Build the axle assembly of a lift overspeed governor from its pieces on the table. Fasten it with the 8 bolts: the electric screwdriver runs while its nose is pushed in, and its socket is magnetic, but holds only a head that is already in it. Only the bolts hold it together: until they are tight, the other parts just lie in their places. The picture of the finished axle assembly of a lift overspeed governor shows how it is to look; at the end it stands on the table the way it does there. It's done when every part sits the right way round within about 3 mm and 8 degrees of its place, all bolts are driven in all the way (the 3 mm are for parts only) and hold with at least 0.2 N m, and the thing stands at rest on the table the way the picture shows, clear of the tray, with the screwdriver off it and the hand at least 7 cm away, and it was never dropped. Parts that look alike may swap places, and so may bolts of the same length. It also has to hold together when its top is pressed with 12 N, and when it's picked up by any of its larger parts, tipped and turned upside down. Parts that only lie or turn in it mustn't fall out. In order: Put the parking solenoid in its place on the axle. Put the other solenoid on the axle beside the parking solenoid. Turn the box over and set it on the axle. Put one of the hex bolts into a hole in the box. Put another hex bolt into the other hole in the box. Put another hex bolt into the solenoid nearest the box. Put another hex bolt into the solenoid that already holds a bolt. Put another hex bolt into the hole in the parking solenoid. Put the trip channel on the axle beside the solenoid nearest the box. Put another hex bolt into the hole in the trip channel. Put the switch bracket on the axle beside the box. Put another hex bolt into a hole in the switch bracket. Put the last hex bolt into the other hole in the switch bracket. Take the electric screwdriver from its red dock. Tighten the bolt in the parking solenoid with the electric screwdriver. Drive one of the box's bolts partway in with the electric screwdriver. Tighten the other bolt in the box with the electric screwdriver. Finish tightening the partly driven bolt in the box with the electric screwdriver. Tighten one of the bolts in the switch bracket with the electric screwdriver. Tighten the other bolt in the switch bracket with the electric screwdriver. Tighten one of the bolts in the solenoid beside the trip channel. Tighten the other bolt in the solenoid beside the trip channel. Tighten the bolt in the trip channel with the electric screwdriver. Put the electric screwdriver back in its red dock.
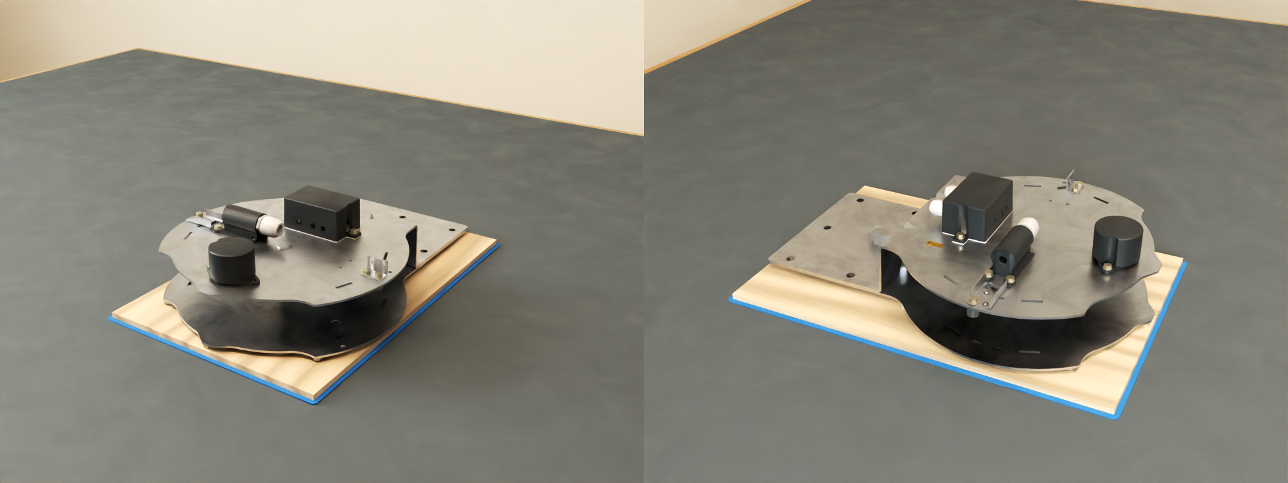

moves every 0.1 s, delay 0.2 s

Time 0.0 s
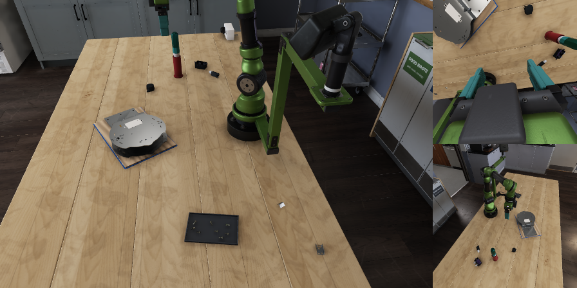C541 R455607535500600500487500599094e523559498

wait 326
R499503501500499500500
R496508503500496500500
R493514506500492500470
R489521509500488500500
R486527512500486500500
R485531515500484500500
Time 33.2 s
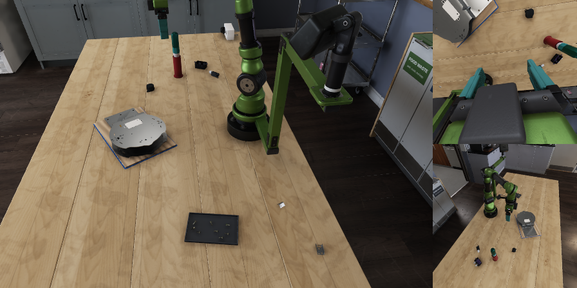C541 R451615539500600500473500596094e520560500

R484533517500483500500
R484535517500482501500
R484535516500482501500
R484535517500482500500
R484536517501482500500
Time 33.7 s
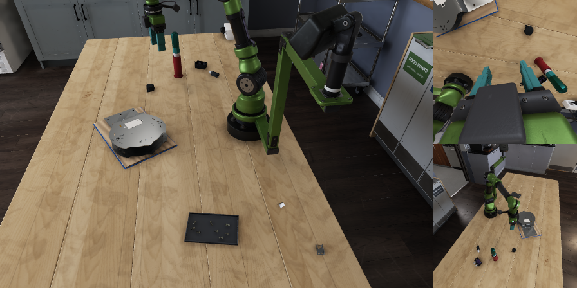C541 R444632547500600499446501584064e510564507

R485538515501483501500
R486538515500483501500
R486537516500482500500
R486536516500482500500
R486536515500483501500
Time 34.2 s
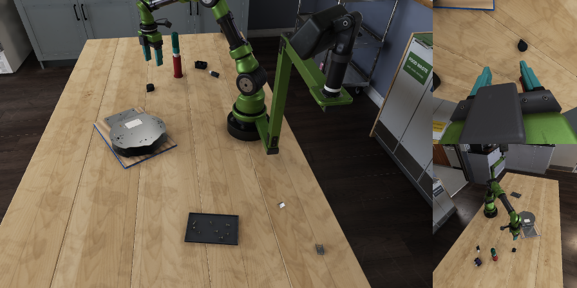C541 R434655556501600500418501558064e498572517

R485536513500483501500
R485536512501483500500
R486534511501485500500
R488530511500487501500
R491523509500490501500
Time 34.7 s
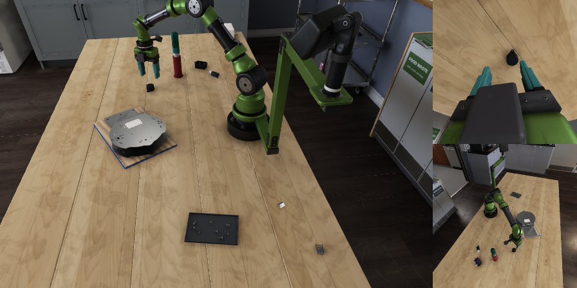C541 R427672562501600500405501532064e488584526

R495516506500494500500
R498510504
hold
hold
hold
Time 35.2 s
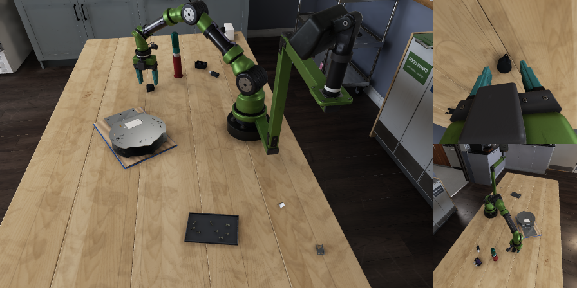C541 R424681566501600500402501522064e485590530

hold
hold
hold
R500500500500499500500
hold
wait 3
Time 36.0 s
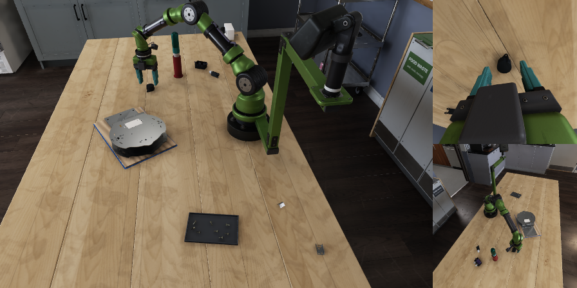C541 R425680565501600500402501521064e485590530

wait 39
R500501500500499500500
R501503500500497501500
R502505501500494501488
R501505501501493500500
R500505501501494500500
R500505501500496500500
R501505501500497500500
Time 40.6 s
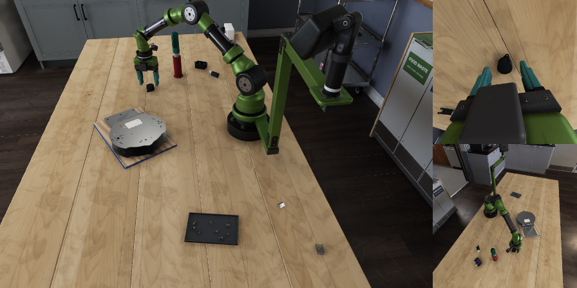C541 R425682566500600500401500513058e485590531

R500505500
R500505500
R500505500
R500505500
R500506500
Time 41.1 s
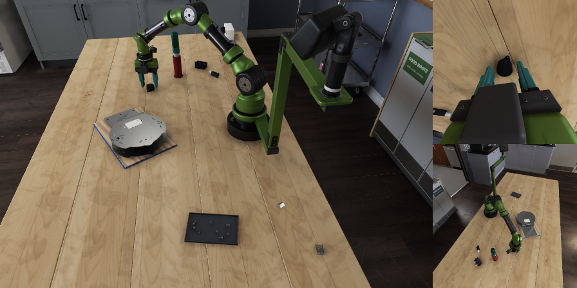C541 R425685566500600501400500509052e485591532

R500505500
R500505500
R500505500
R500505500
R500504500
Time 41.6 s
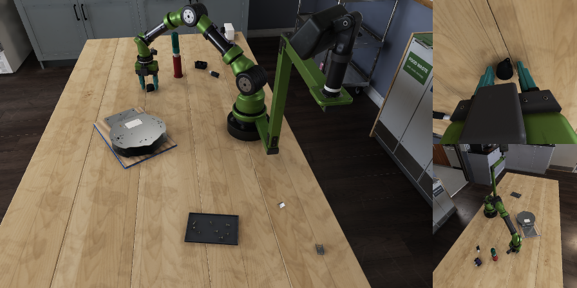C541 R425688566500600501400500509052e484592532

R500503500
R500503500
hold
R500503500
R500500500
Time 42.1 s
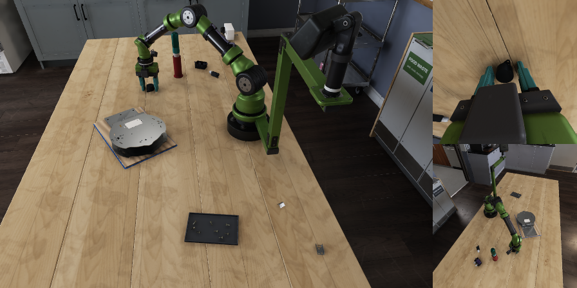C541 R425690566500600500400500509052e483593532

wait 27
R500498500
R500498500500500500460
R500499500500500500460
R500500500500500500460
hold
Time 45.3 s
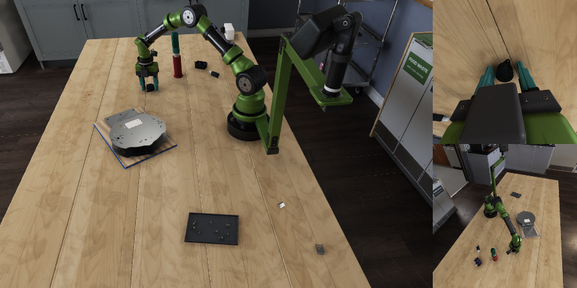C541 R425689566500600500400500509052e484593532

R500500500500500500460
R500500500500500500490
R500500500500500500490
R500500500500500500490
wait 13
R500499500
R500493499
R501486498
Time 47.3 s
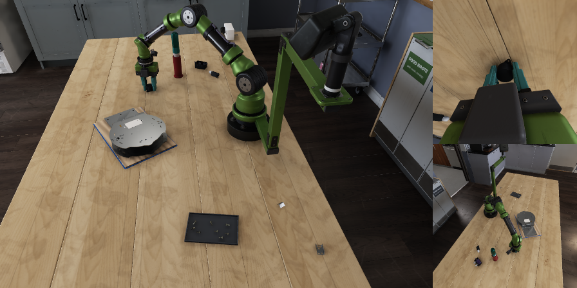C541 R425689566500600500400500509034e484593532

R501483496
R501483493
R501485485500501500500
R502488477500502500500
R504488468500503499500
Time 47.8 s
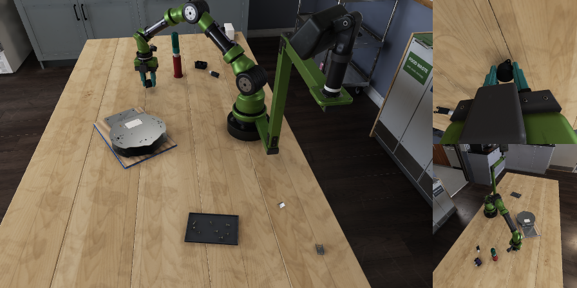C541 R426680561499600501401499510034e486587529

R506487460500504499500
R506488455499504500500
R507491453499504500500
R507492454500504500500
R508492454500503499500
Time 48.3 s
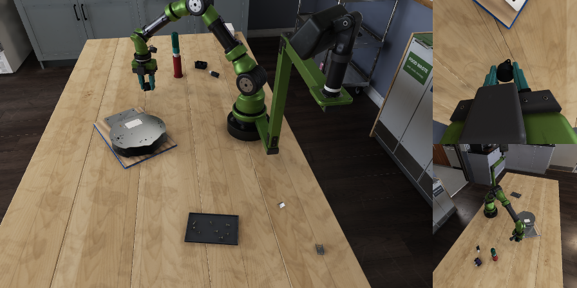C541 R429675540500600500401500517034e491576517

R507491454499503499500
R505490453500504500500
R504491453500504500500
R504492454500504499500
R505493453499504499500
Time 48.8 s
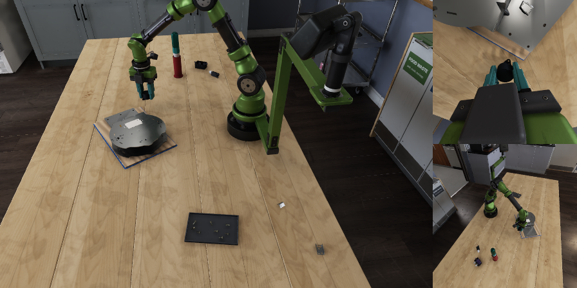C541 R433669512500600501403500525034e497569505

R506494452499504500500
R507495452500503500500
R507494453500503500500
R507496454500504500500
R506497454500504500500
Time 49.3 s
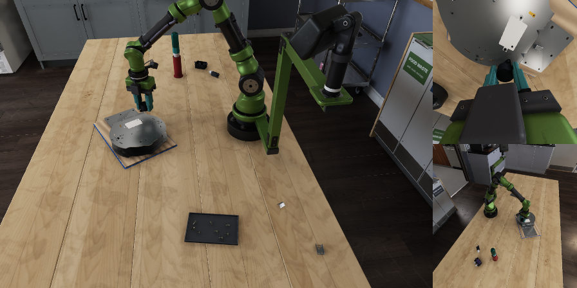C541 R436666486500600501405500531034e500566496

R506498455499504500500
R506499457499504500500
R506500462500503500500
R505501468500502500500
R503504478
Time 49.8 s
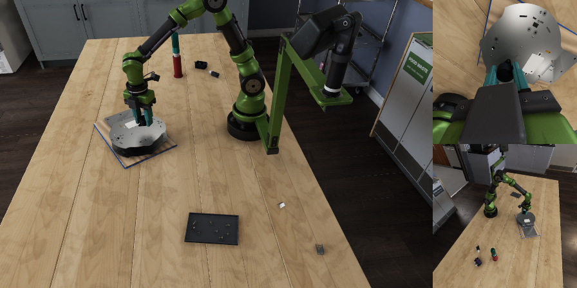C541 R440665464500600501407500538034e500566488

R502509486499501500500
R500512493
R500512497
R500507499
R500503500
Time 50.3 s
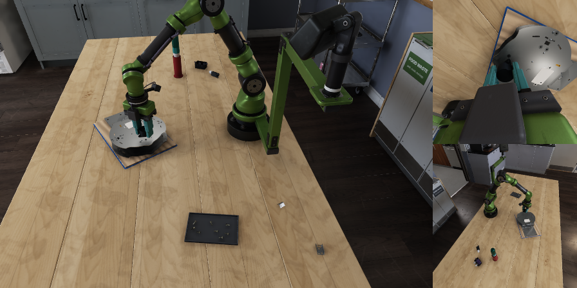C541 R440670457500600500408500539034e497568485

hold
hold
hold
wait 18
R499503500501501500500
R499508501501502500500
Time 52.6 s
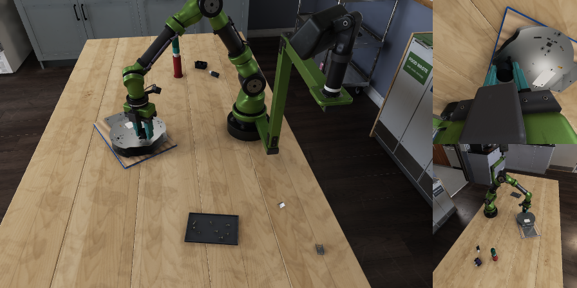C541 R440671457500600500408500539033e497568485

R499510502
R500508501
R500505500
R500504500
hold
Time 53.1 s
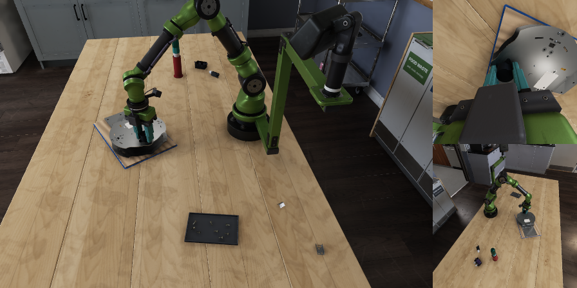C541 R440675458500600501409500541034e495570485

hold
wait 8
R500501500500501500514
R500501500500501500509
R500501500500500500500
hold
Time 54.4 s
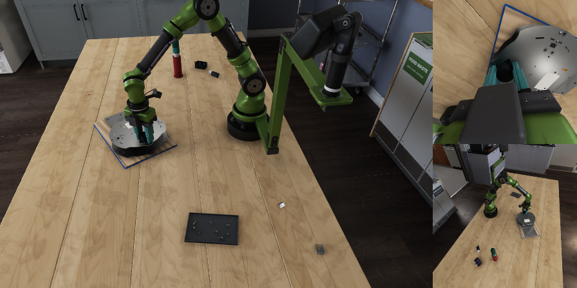C541 R440675458500600501409500541033e495570485

hold
hold
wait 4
R500498500
R500494500
R499490500
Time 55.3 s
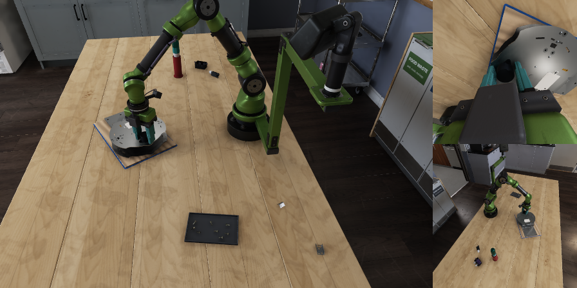C541 R440675458500600501409500541042e495570485

R499487500
R500487500
R501489500
R500492500
hold
